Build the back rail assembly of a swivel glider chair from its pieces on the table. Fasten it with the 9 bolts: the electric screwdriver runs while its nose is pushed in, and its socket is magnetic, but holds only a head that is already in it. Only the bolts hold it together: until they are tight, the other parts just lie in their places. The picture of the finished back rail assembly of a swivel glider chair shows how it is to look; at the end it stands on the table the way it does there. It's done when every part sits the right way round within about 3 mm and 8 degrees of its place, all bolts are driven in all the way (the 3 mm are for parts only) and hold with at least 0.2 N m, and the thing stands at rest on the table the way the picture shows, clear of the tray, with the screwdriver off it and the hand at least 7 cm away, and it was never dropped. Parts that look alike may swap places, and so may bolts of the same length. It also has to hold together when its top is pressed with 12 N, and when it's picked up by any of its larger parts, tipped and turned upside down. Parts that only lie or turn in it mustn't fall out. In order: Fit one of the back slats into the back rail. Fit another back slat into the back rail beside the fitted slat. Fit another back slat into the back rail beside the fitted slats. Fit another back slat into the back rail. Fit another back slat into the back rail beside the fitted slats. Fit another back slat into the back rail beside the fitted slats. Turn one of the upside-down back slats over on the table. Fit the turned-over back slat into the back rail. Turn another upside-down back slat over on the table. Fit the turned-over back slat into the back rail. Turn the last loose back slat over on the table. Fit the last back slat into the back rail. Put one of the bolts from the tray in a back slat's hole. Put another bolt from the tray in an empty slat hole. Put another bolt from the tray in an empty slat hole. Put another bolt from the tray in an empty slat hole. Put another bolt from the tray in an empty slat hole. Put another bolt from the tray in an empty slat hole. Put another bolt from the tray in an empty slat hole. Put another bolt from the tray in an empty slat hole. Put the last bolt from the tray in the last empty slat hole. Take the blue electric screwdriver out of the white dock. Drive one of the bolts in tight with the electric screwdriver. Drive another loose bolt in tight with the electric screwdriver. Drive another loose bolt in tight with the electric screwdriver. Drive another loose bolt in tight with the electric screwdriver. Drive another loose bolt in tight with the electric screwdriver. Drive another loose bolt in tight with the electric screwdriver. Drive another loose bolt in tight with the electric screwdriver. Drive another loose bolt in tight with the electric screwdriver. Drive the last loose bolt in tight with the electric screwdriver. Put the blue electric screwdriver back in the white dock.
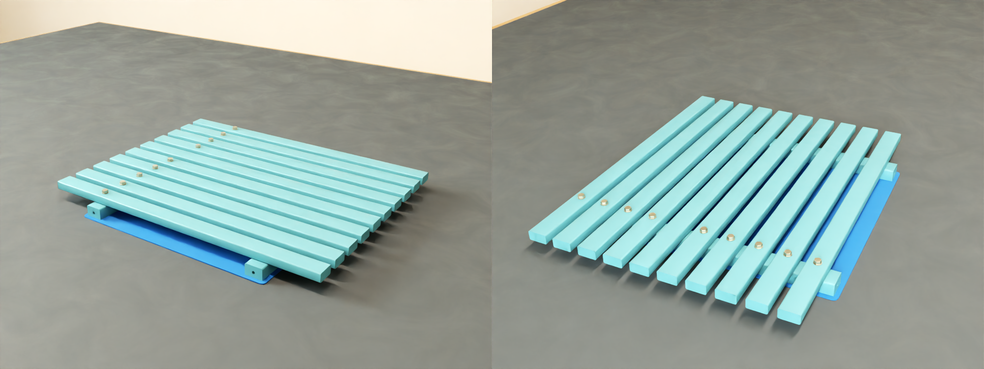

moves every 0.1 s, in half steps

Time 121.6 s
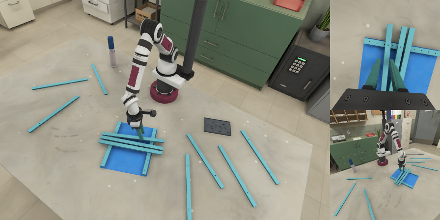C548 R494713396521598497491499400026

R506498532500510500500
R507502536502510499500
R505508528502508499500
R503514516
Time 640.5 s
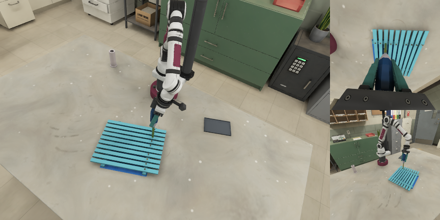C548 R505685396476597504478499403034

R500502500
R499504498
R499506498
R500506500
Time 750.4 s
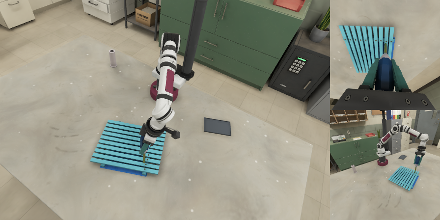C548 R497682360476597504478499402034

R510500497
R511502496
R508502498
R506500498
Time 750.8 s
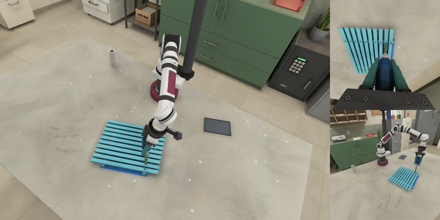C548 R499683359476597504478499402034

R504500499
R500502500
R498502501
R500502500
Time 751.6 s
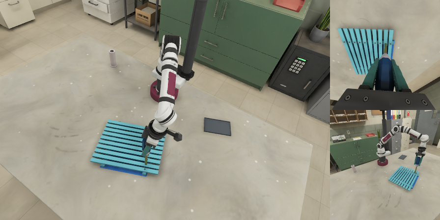C548 R499684359476597504478498402034

hold
hold
hold
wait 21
R500502500500498500500
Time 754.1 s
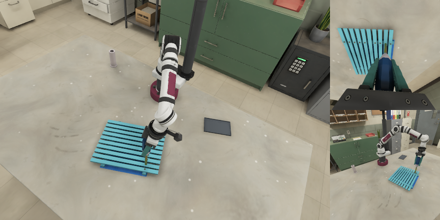C548 R499684359476597504478499402034

R500502500500484500500
R500500500500470500500
R499500498502464499500
R499502498502462499500
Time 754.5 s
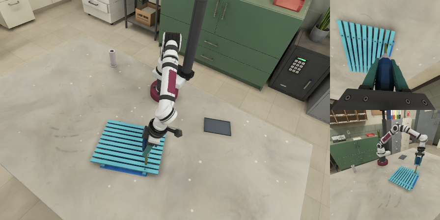C548 R499684358475597500496499400034

R499502498500460500500
R500502500500464500500
R500500500502492499500
R499502503503522501500
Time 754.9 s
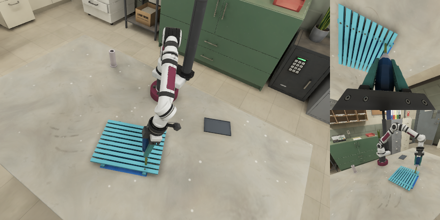C548 R499684358476597494517498401034

R499502503501536502500
R499498503500538500500
R501498502500540500500
R501498502500540500500
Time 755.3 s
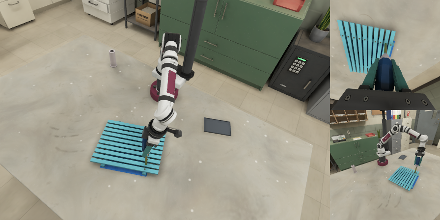C548 R499685359476597502489499401034

R501498502498538501500
R501498502498538501500
R501498502500538500500
R500498500500538500500
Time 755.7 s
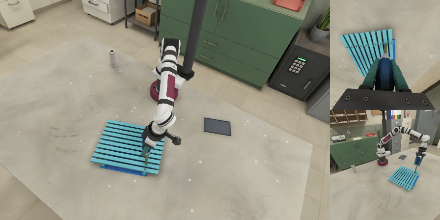C548 R499685359477597509461499408034

R502498499500538500500
R503498501500536500500
R500498500498510501500
R499498498498478501500
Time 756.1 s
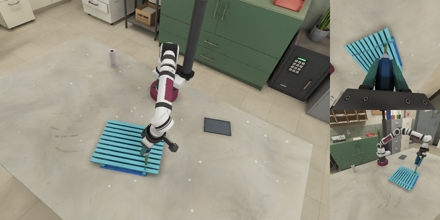C548 R499685360480597513442499418034

R499498498500462500500
R499498498500460500500
R499498498500462500500
R501498497500464500500
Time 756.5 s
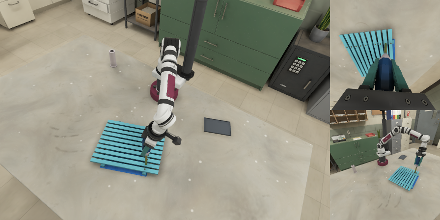C548 R499685359477597507468499405034

R499498498500476500500
hold
hold
hold
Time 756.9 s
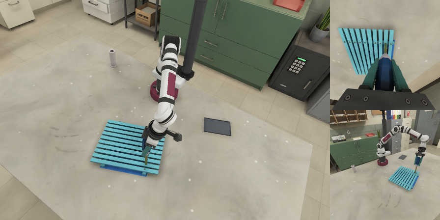C548 R499685359476597505478499402034

hold
hold
hold
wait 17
R501498502
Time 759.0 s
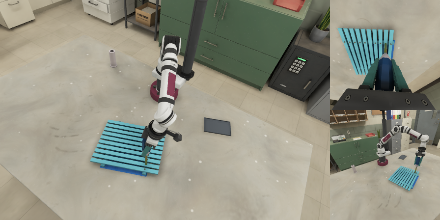C548 R499685359476597505478499402034

R501498504
hold
R502500499
R501500497
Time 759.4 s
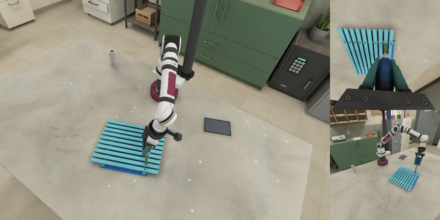C548 R499685359476597504478499402034

R499500498
R499502498
R500502500
R501504502
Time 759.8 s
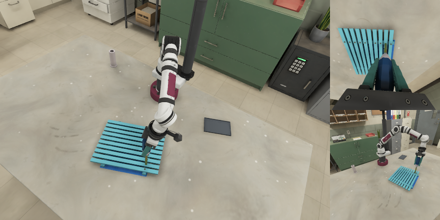C548 R499685359476597505478499402034

R501506502
R500506500
R500506500
R500506500
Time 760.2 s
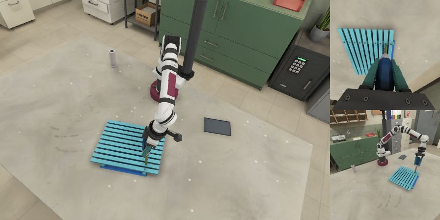C548 R499685359476597505478499402034

hold
R500506500
hold
hold
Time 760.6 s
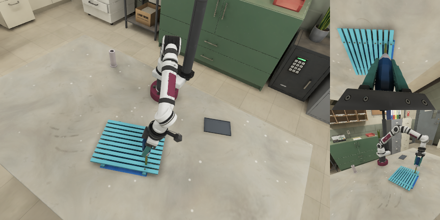C548 R499686359476597505478499402034

hold
hold
hold
hold
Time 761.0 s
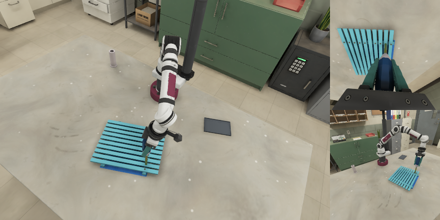C548 R499686359476597505478499402034

hold
hold
hold
hold
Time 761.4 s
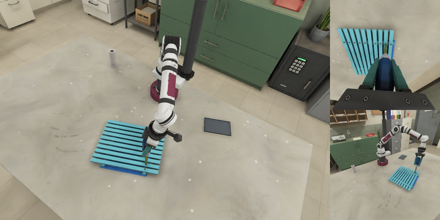C548 R499686359476597505478499402034

hold
hold
hold
hold
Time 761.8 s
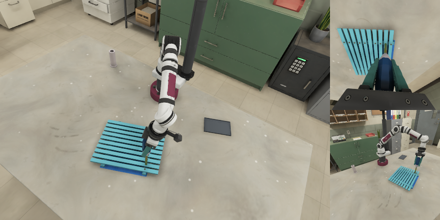C548 R499686359476597505478499402034

hold
hold
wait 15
R500506500
R501508502
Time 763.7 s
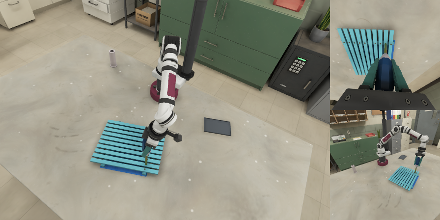C548 R499686359476597505478499402034

R501508502
hold
hold
R501508502
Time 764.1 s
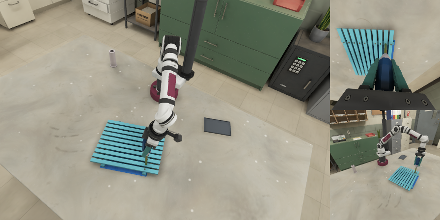C548 R499686359476597504478499402034

hold
hold
hold
hold
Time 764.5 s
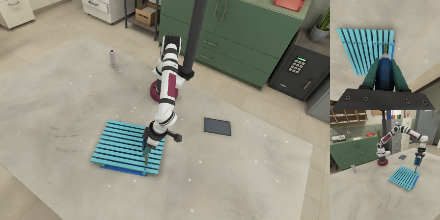C548 R499686359476597504478499402034

hold
hold
hold
R500508500
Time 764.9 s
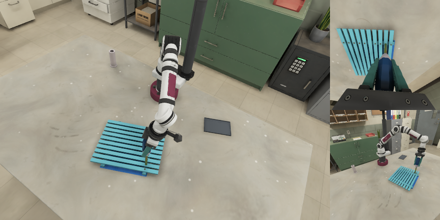C548 R499686359476597504478499402034

hold
hold
hold
hold
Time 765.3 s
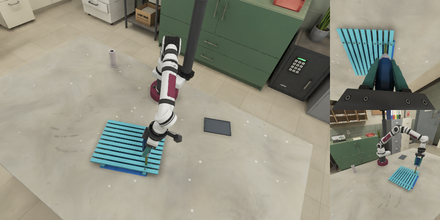C548 R499687359476597504478499402034

hold
R501508502
hold
hold
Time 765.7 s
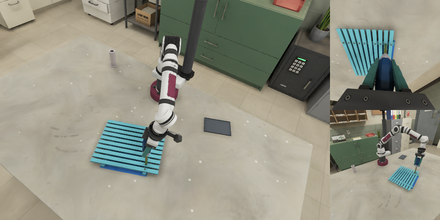C548 R499687359476597504478499402034

R500506500
R500508500
hold
hold
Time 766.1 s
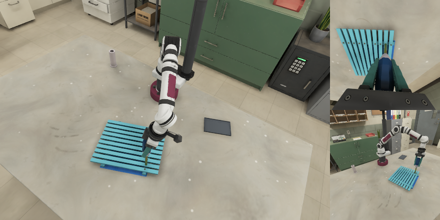C548 R499687359476597504478499402034

hold
hold
hold
hold
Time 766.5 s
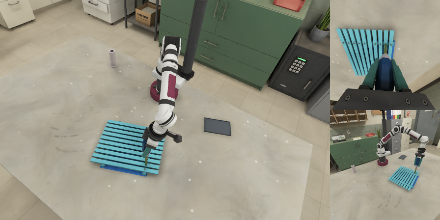C548 R499687359476597504478499402034

R501508502
hold
hold
hold
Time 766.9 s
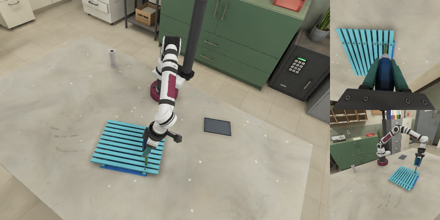C548 R499687359476597504479499402034

hold
hold
hold
hold
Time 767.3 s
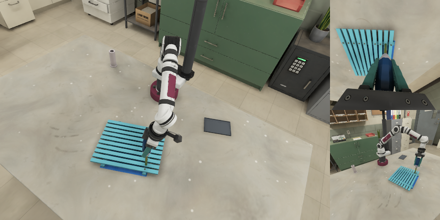C548 R499687359476597504478499402034

hold
hold
hold
hold
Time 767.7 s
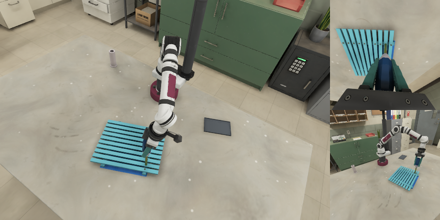C548 R499687359476597504478499402034

hold
hold
hold
hold
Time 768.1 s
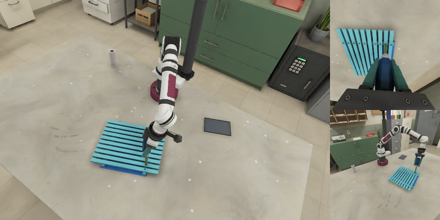C548 R499687359476597504478499402034

hold
hold
hold
hold
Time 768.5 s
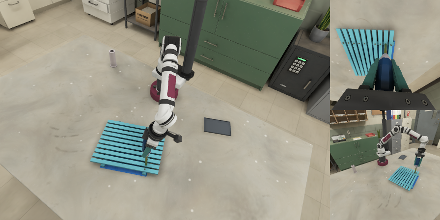C548 R499687359476597504478499402034

hold
hold
hold
hold
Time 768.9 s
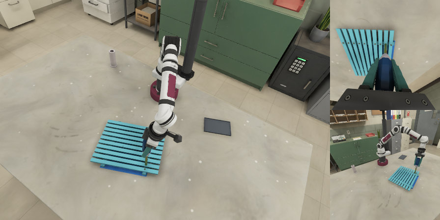C548 R499687359476597504478499402034

hold
hold
hold
hold
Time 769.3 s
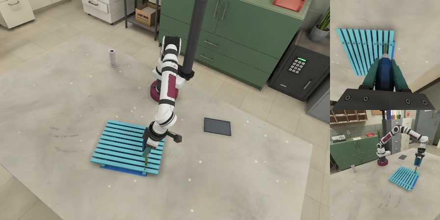C548 R499687359476597504478499402034

R500502500
R500492500
R500486500
R499480498
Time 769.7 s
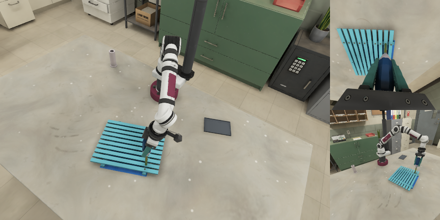C548 R499686359476597504478499402034

R500478492
R498488482
R496496474
R496498474
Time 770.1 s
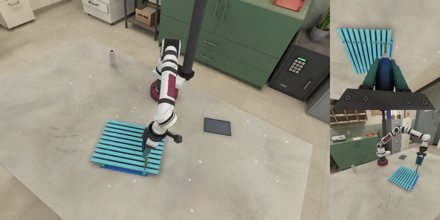C548 R499683355476597505478500402034

R496498480
R496498489
R498498494
R499500498
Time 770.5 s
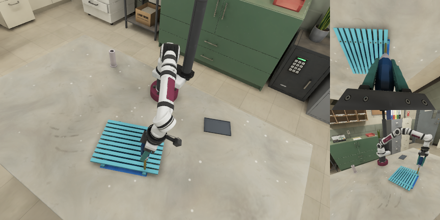C548 R498683353476597505478499402034

R500502500
R501504502
R501504502
R502502499
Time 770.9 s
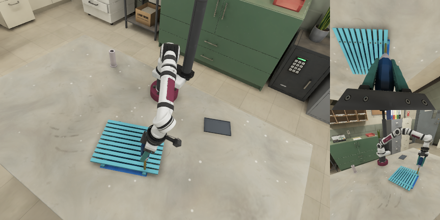C548 R498684353476597504478499402034

R500502500
R501504502
hold
hold
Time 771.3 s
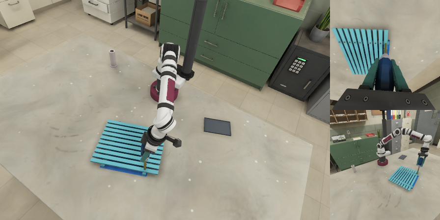C548 R498685353476597504478499402034

hold
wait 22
R499498498
hold
R500500500
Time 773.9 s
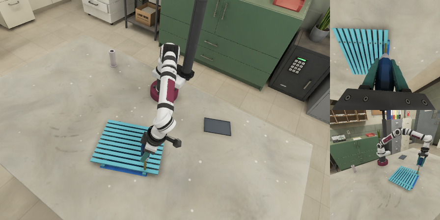C548 R498685353476597505478499402034

R501500502
R501500504
hold
R500502500
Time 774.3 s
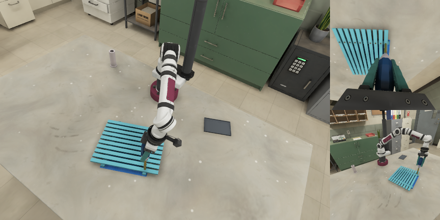C548 R498685353476597504478499402034

R499504498
R500506500
R500506500
R500506500
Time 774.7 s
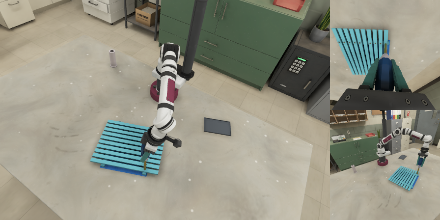C548 R498685353476597504478499402034

hold
hold
R500506500
hold
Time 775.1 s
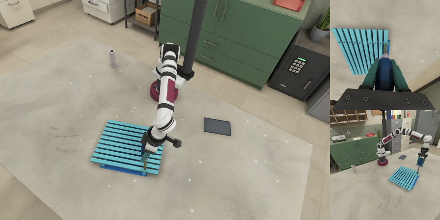C548 R498685353476597504478499402034

R500506500
hold
hold
hold
